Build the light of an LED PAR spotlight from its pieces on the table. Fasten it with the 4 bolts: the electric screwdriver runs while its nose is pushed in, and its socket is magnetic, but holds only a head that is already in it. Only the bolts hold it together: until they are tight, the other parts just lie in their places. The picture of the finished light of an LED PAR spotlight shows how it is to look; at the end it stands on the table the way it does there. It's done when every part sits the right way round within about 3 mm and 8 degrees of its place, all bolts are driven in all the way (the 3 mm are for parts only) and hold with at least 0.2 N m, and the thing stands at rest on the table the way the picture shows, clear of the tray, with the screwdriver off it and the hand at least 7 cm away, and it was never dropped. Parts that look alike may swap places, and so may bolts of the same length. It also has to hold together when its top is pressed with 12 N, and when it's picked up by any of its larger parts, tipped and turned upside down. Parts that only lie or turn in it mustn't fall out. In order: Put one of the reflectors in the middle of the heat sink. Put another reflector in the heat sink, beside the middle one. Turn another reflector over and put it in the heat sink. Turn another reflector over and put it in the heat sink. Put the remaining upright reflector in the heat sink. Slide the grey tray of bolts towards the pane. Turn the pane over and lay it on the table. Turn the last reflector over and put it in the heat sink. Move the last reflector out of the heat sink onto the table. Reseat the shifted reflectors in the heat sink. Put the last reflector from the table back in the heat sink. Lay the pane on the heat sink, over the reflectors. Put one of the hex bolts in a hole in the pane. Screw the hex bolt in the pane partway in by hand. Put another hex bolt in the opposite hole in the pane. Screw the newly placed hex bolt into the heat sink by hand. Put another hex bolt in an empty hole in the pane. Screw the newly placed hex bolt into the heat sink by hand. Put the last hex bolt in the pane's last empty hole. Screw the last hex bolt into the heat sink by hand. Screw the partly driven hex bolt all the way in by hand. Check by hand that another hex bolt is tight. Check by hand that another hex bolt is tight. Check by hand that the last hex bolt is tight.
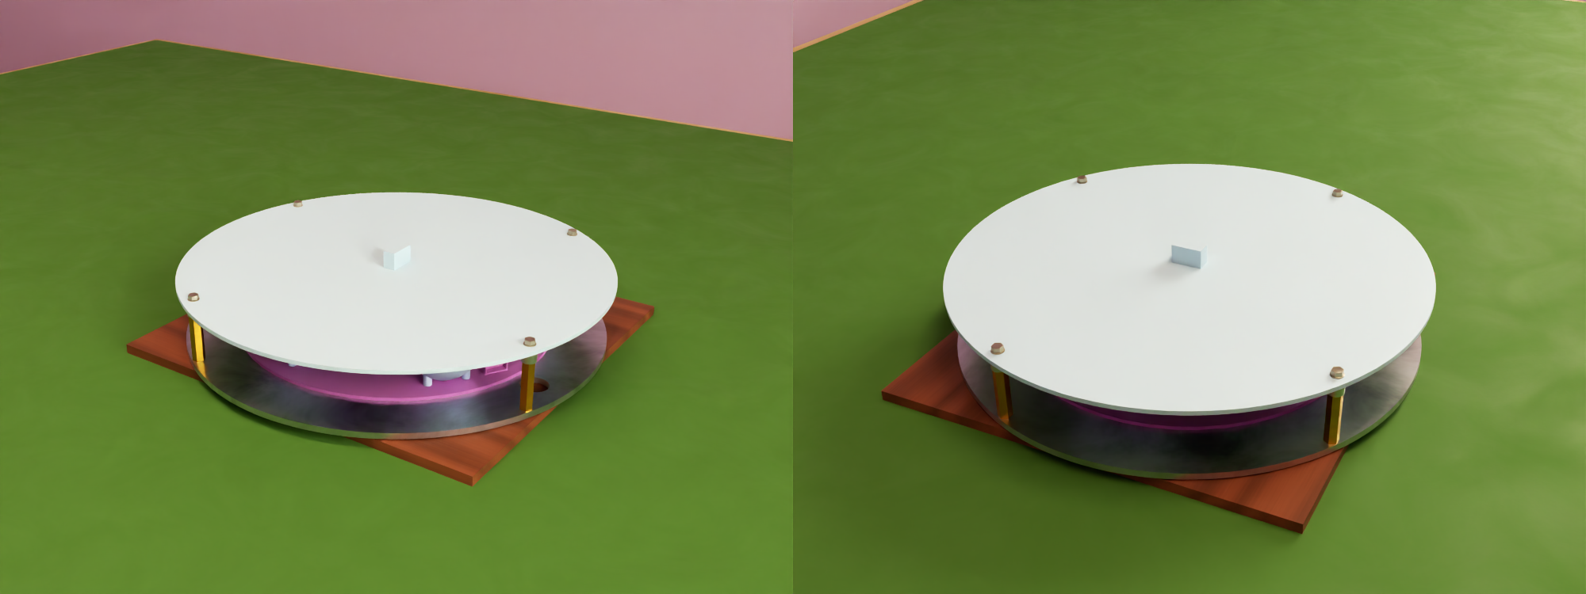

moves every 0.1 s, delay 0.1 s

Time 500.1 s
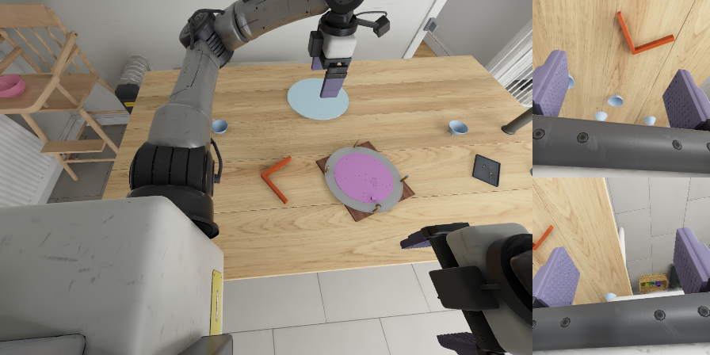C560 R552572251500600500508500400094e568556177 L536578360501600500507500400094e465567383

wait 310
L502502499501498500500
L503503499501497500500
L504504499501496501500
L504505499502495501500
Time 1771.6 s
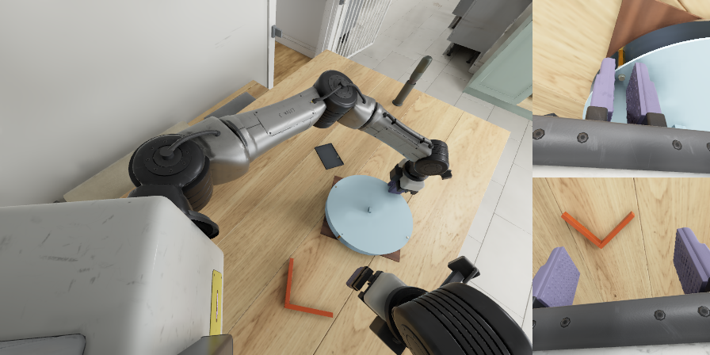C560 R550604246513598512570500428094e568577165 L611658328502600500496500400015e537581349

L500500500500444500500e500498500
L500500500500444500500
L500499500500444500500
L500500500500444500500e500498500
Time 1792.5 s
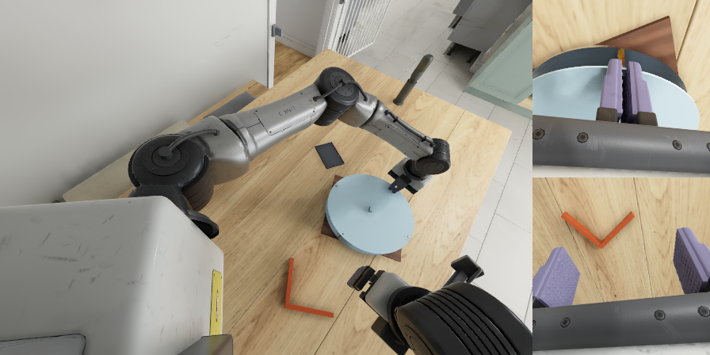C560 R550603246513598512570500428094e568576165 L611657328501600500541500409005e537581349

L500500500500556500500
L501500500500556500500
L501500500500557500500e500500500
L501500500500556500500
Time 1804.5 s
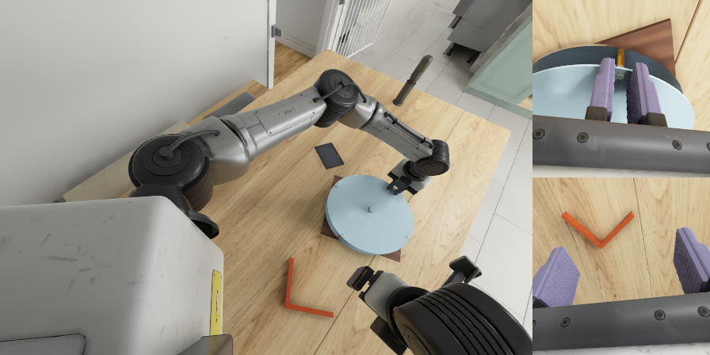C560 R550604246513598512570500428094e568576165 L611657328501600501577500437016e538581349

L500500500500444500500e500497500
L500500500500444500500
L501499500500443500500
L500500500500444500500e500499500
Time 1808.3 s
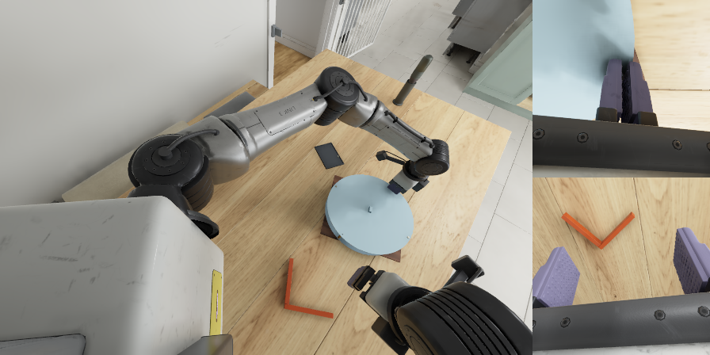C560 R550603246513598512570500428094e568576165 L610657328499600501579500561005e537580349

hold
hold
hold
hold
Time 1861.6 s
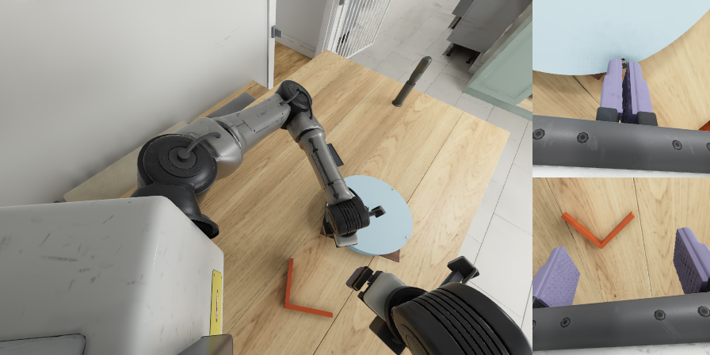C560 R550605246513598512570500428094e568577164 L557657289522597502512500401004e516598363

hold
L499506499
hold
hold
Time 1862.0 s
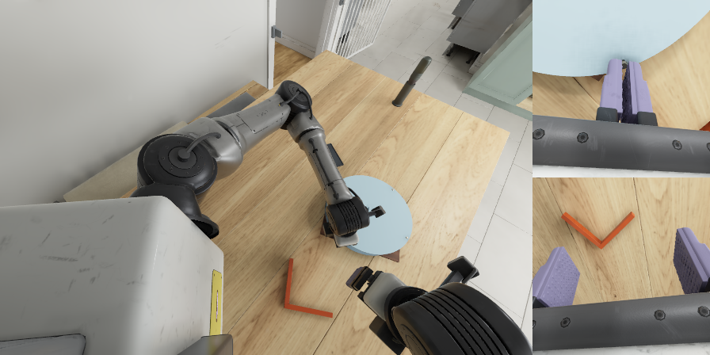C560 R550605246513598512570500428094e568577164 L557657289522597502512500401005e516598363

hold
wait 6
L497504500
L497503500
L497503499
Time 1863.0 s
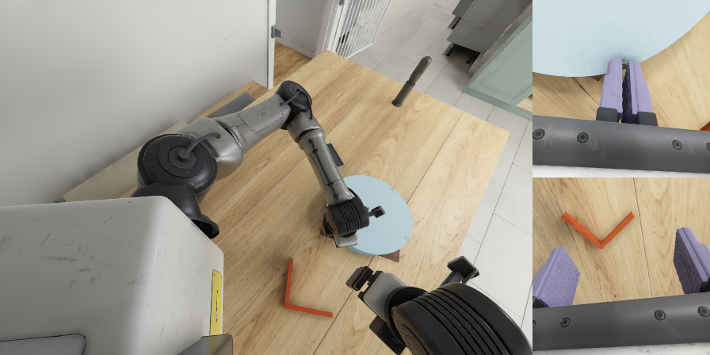C560 R550605246513598512570500428094e568577164 L557657289522597502512500401004e516598363

L498503498
L499503498
L500503499
L501503500
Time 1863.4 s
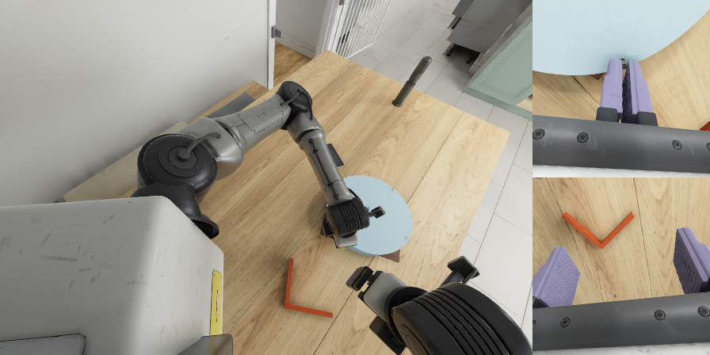C560 R550605246513598512570500428094e568577164 L557657289522598502512500401004e517598362

L500503501
hold
L498502500
L497501499
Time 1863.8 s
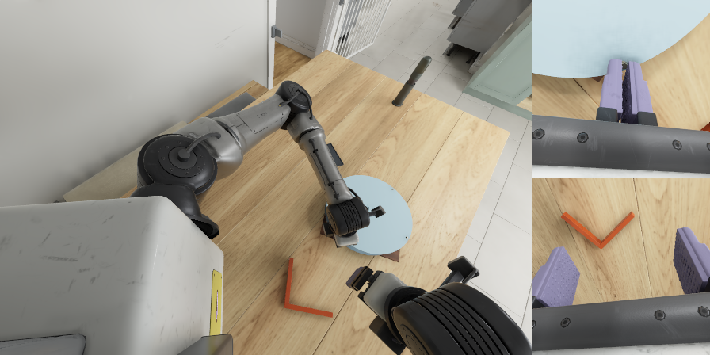C560 R550605246513598512570500428094e568577165 L557657289522598502512500401004e516598363

L496501499
L497501498
hold
L498502499
hold
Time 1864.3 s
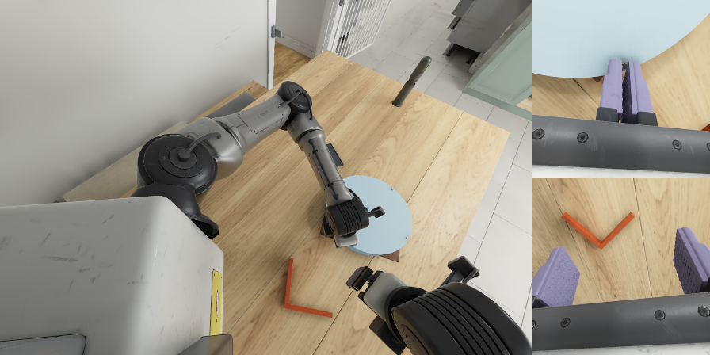C560 R550605246513598512570500428094e568577164 L557657289522597503512500401004e516598363

L498502500
hold
hold
L498501499
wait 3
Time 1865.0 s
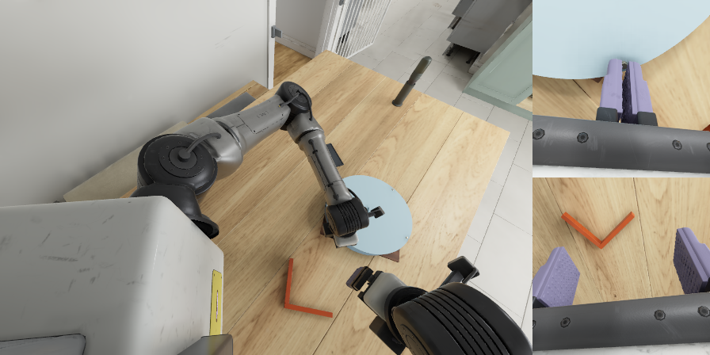C560 R550605246513598512570500428094e568577164 L557658289522598502512500401004e516599363

hold
hold
hold
hold
L498501500
L499502500
L500503500
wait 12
L500502500
L500501501
hold
hold
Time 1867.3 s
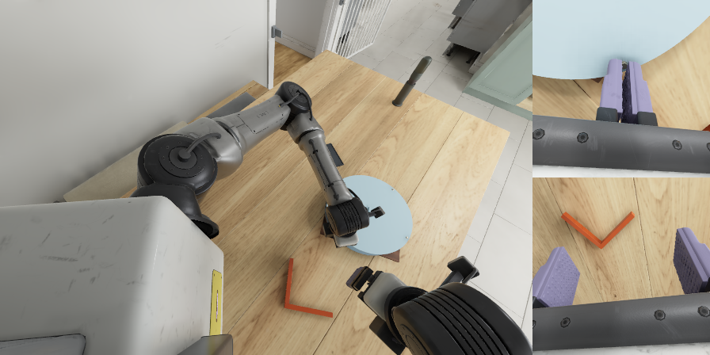C560 R550605246513598512570500428094e568577165 L557658289522598502511500401004e516598363

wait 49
L500501500500500500515
L500501500500500500511
hold
hold
hold
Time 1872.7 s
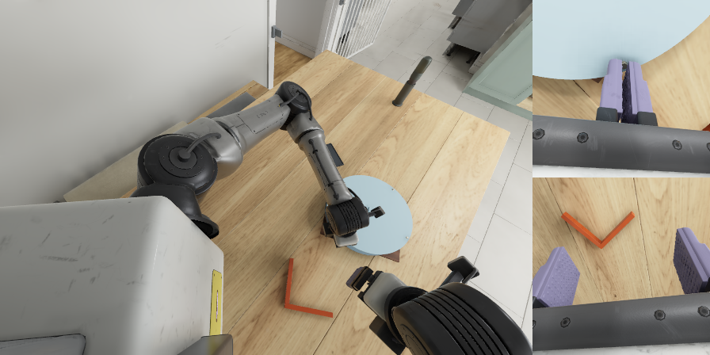C560 R550605246513598512570500428094e568577164 L557658289522598502511499401012e516599363

hold
hold
hold
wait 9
L502500500500500503500
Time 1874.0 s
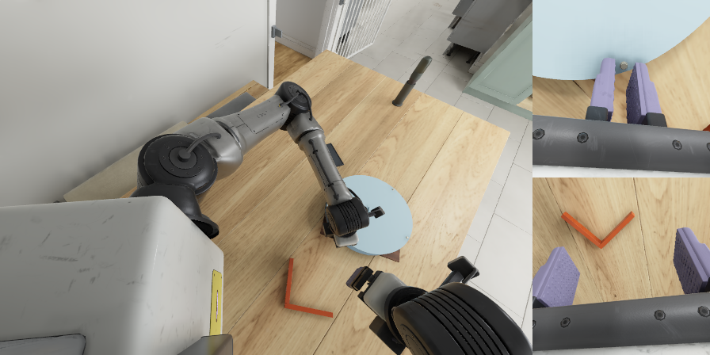C560 R550605246513598512570500428094e568577164 L557658289522598502511499401015e516599363

L504499500500500507500
L505499500499500509500
L505499501499500509500e508494497
L504499501499500508500
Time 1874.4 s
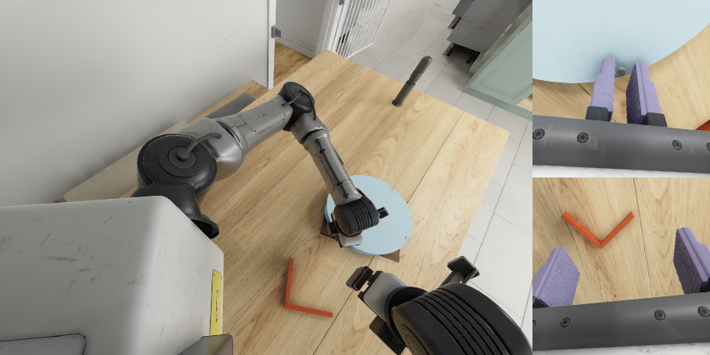C560 R550605246513598512570500428094e568577165 L559658289511599501511500401015e519597361

L503498500499500506500
L502499500499500504500
L501499500500500503500
L502499500500500503500
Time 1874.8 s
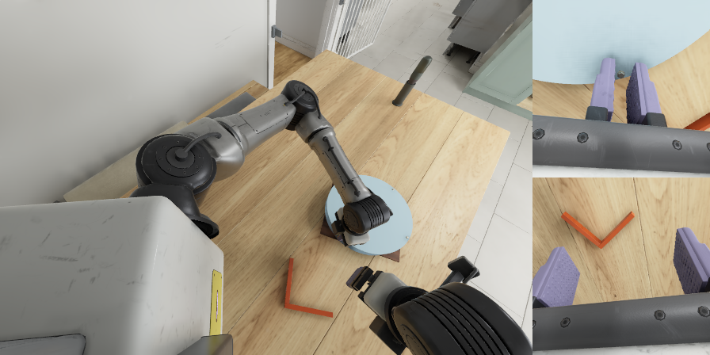C560 R550605246513598512570500428094e568577165 L560657289504600500511500401015e520596360

L502499500
L501500501500500501500
hold
hold
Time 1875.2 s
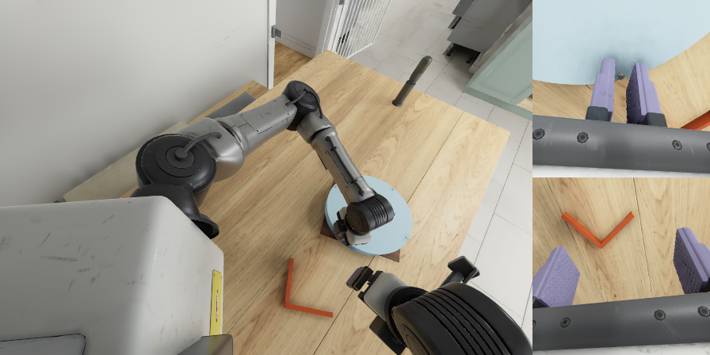C560 R550605246513598512570500428094e568577165 L560657289502600500511500401015e521596360

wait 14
L500500500500498500500
L500500500500492501500
L500500500500483501500
L501500500500470500500
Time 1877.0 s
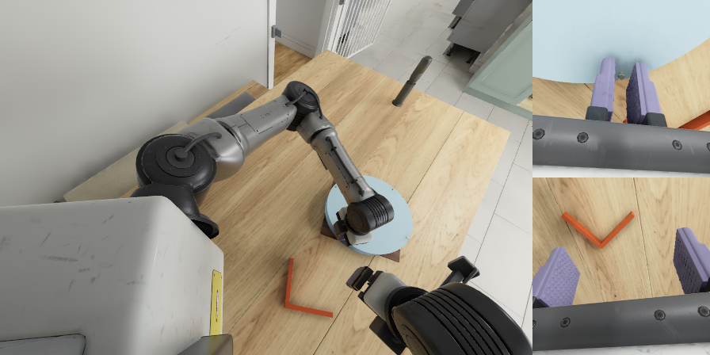C560 R550605246513598512570500428094e568577165 L560657289501600500523500403015e521597360

L501500500500461499500
L500500500500456500500e497506500
L500500500500456500500
L500500500500456500500
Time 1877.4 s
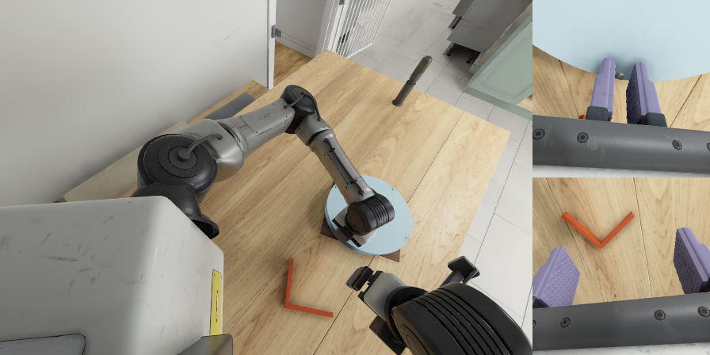C560 R550605246513598512570500428094e568577165 L560657290500600501574500433015e520600360

L500501499500456500500
L500500500500455500500e497506499
L500500500500461500500
L500500500500477500500
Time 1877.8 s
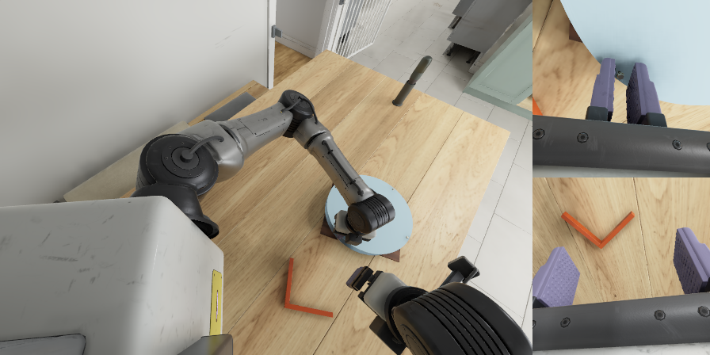C560 R550605246513598512570500428094e568577164 L560657290499600501599501487015e518603359

hold
L500500500500499499500
hold
hold
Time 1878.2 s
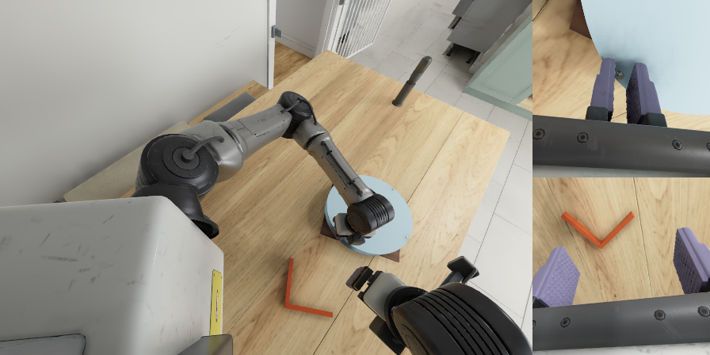C560 R550605246513598512570500428094e568577164 L560658290500600501600500494015e518603359

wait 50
L499500500
L499500500500500500484
L499500500
hold
hold
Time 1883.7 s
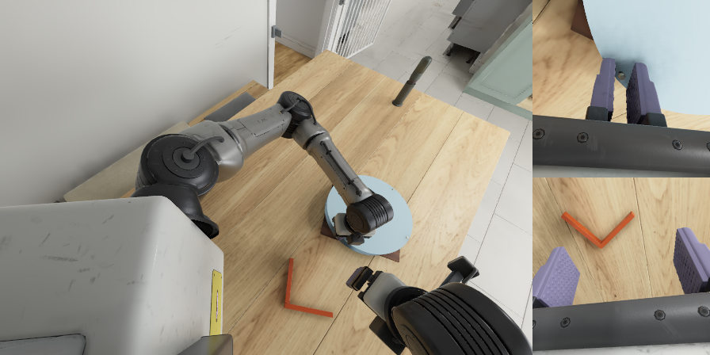C560 R550605246513598512570500428094e568577164 L559658290500600501600500494013e518603359

hold
hold
L500500500500510500500
L500501499500531500500
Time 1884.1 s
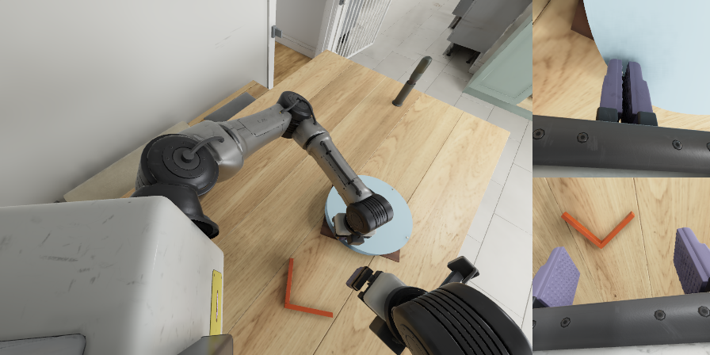C560 R550605246513598512570500428094e568577164 L559658290500600501600500493004e518603359

L500501499500549500500
L499501499500556501500e506489501
L499501499500556501500
L499501499500555500500
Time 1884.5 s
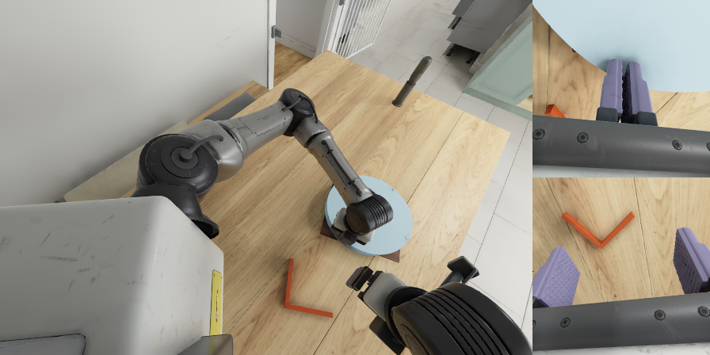C560 R550605246513598512570500428094e568577164 L560658290501600501573500432004e520599360

L499501499500556500500
L499501499500557500500e505489501
L499501499500556501500
L499501500500556501500
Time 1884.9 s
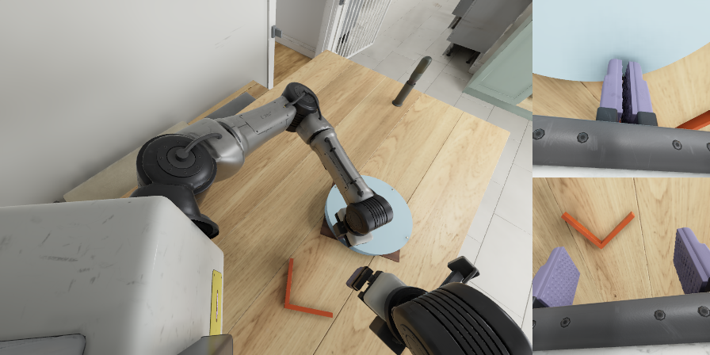C560 R550605246513598512570500428094e568577164 L560657289502600500502500400004e521595360

L499501500500556500500
L500501500500557500500
L500501500500556500500e505489499
L500501499500556500500
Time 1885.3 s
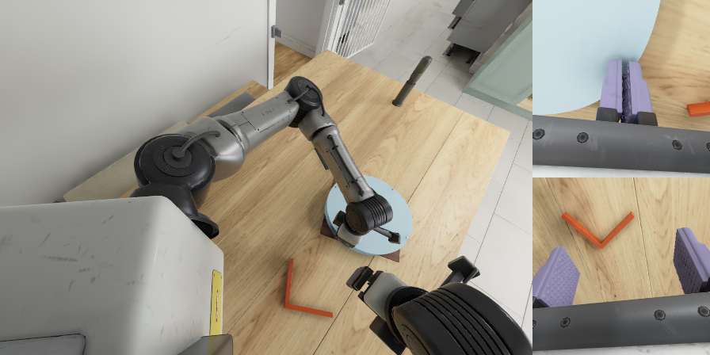C560 R550605246513598512570500428094e568577165 L559657289501600499429500429004e523592360

L500501499500556500500
L500501500500556500500
L500501500500556500500
L500501500500556500500e505490499
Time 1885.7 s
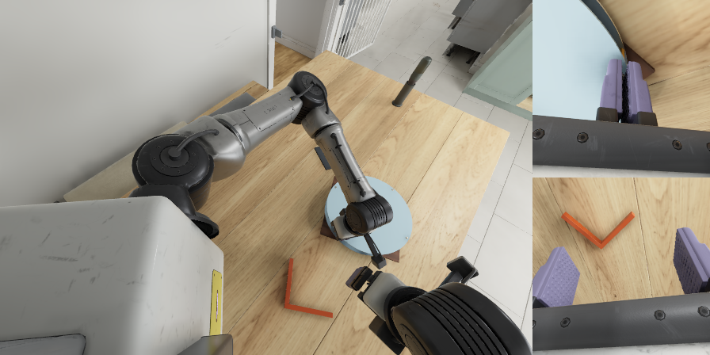C560 R550605246513598512570500428094e568577164 L559658289500600498400500502004e524589360

L500501499500556500500
L500501499500556500500
L500501499500556500500
L501501499500556500500e505490498
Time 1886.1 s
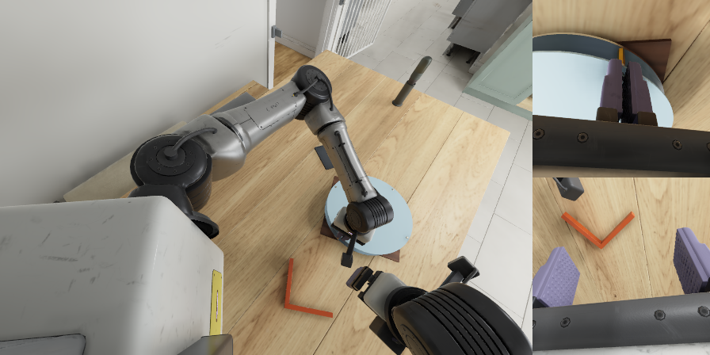C560 R550605246513598512570500428094e568577164 L559658289499600498432500573004e526585359

L501501499500556500500
L500502499500557500500
L500502499500556500500
L500502499499556500500e505491498
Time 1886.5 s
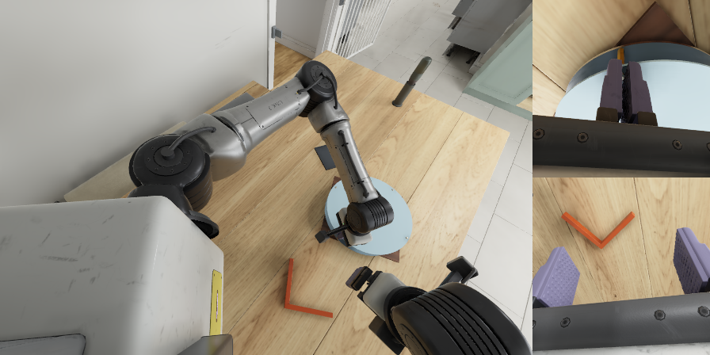C560 R550605246513598512570500428094e568577164 L559658290498600500506500600004e528581358

L500502499499546500515
L500502499500525500511
L500502499500508500500
hold
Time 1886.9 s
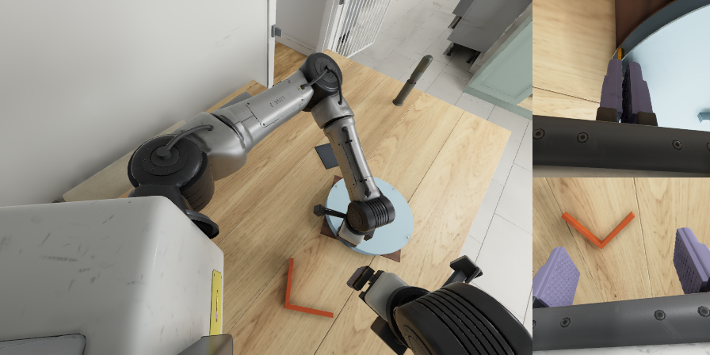C560 R550604246513598512570500428094e568576165 L559657290498600500555501584004e529577358

hold
hold
hold
hold
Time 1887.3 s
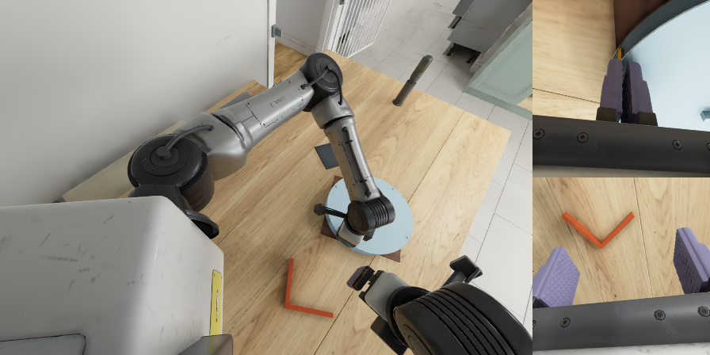C560 R550604246513598512570500428094e568576165 L559657290498600500556501583012e529578358

hold
hold
L500499500500491500500
L500499500500473500500
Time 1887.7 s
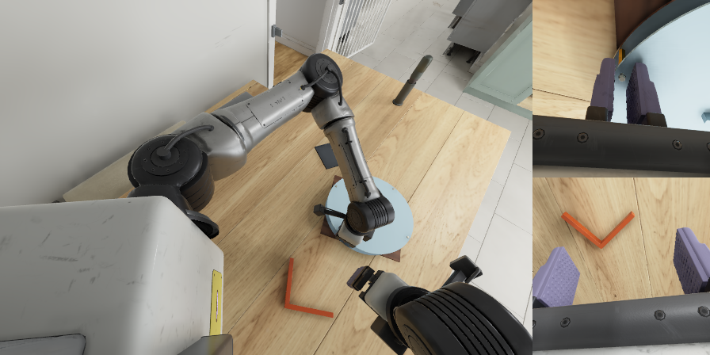C560 R550604246513598512570500428094e568576165 L559657290498600500552501586016e529578358

L500499500500458500500
L500499500500451500500
L500500501500451500500
L500500501500451500500e497505501
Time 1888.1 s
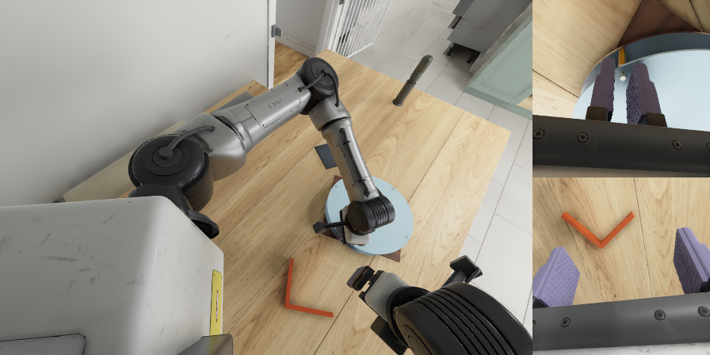C560 R550604246513598512570500428094e568576165 L559657289498600499490501599016e527581359

L500500500500452500500
L500500499500452500500
L500501500500451500500
L500500500501451500500
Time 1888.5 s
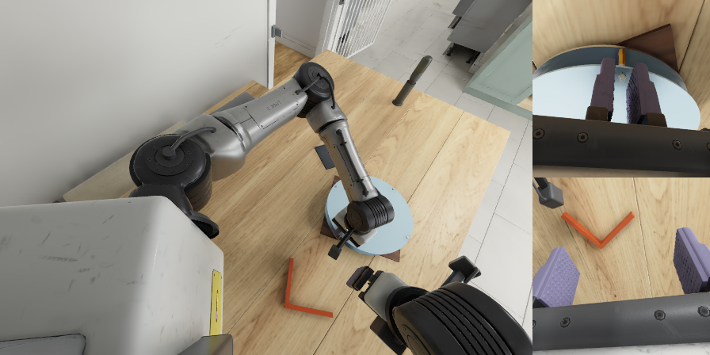C560 R550604246513598512570500428094e568577165 L559657289499600498428501570016e526585360

L500500500501452500500
L500500499500452500500e497505500
L499500500500460500500
L500500500500478500500
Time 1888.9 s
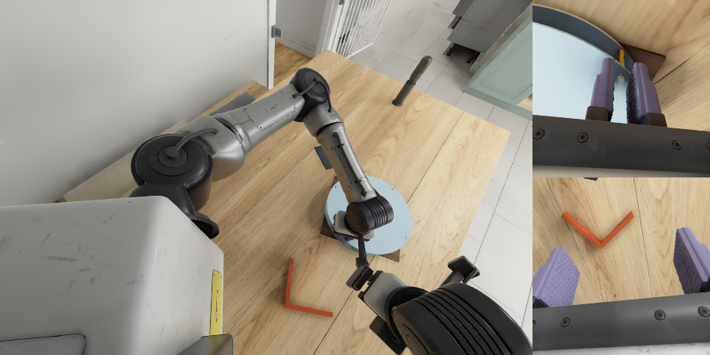C560 R550605246513598512570500428094e568577164 L559658289500600498401500512016e525588360

hold
hold
hold
hold
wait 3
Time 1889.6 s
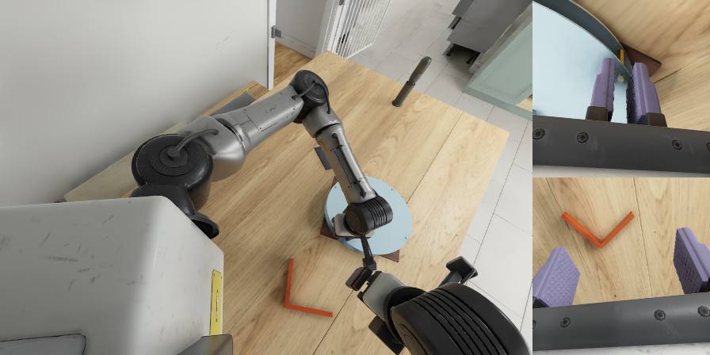C560 R550606246513598512570500428094e568577164 L559658289500600498400500506016e525589360

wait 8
L500500500500498500500
L500499500500492500500
L500499500500482500500
L500499500500467500500
L500500500500455500500
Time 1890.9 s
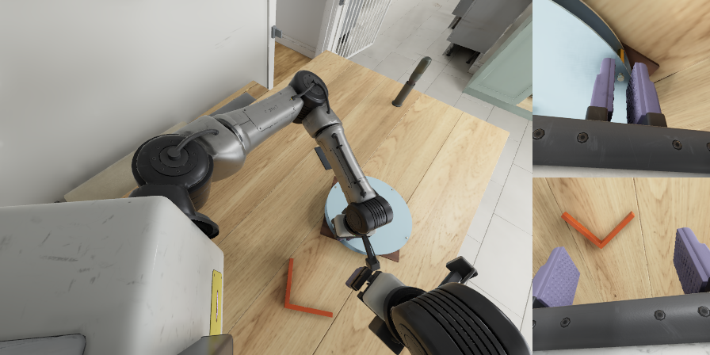C560 R550606246513598512570500428094e568577164 L559658288500600498401500488016e524590360

L500500500500450500500e497507501
L500500500500450500500
L500500500500450500500
L500500500500449500500
